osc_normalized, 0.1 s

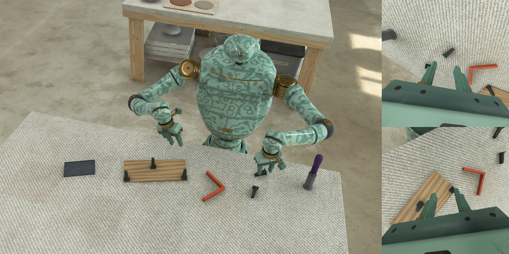R 425 -219 176, -11 35 -93, 29 91 31, 42. L 506 206 191, -13 1 -99, 45 -89 -7, 42. Base. Camera 1770 53 1441, -75 -12 -65, -21 98 7

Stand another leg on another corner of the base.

[0.000, 0.000, 0.000, 0.000, 0.000, 0.000, 0.24, -0.006, -0.024, -0.107, -0.040, 0.143, -0.156, 0.24, 0.000, 0.000, 0.000]
